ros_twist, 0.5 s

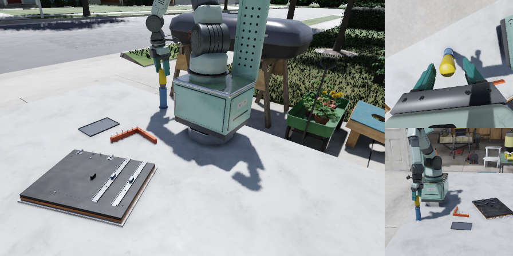R -62 -336 193, -13 4 -99, 24 97 1, 66. Camera 778 489 527, -70 -53 -48, -61 79 3

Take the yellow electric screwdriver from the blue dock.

twist: {linear: {x: 0.000, y: 0.000, z: -0.027}, angular: {x: 0.00, y: 0.00, z: 0.00}}
gripper: {position: 0.066}
